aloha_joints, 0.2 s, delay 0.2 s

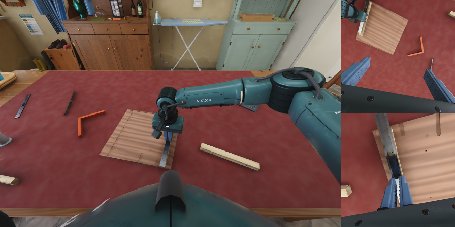R joints 88 11 -106 90 -92 74 -90, 431 9 61, 0 0 -100, 20 98 0, 7. L joints 131 26 -107 49 -63 115 -156, 523 258 481, 0 0 -100, 0 100 0, 110. Torso joints 355. Base. Head 0 45. Camera 111 0 526, 71 0 -71, 0 -100 0
[2.283, 0.457, -1.861, 0.860, -1.107, 2.010, -2.728, 1.00, 1.533, 0.200, -1.845, 1.570, -1.605, 1.290, -1.564, 0.06, 0.355, 0.000, 0.000, 0.000, 0.000, 0.784]

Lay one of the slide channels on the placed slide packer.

[2.282, 0.457, -1.861, 0.859, -1.107, 2.010, -2.728, 1.00, 1.527, 0.189, -1.858, 1.569, -1.631, 1.279, -1.551, 0.00, 0.355, 0.000, 0.000, 0.000, 0.003, 0.784]
